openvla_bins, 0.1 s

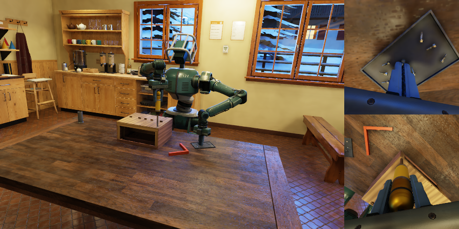R -86 -90 1345, -4 96 27, -82 12 -56, 31. L 199 202 1525, -5 96 27, 78 20 -59, 3. Base. Camera 1369, 5 -96 -27

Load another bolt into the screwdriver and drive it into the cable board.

128 129 128 128 128 128 1 128 128 128 128 128 128 0 128 128 128
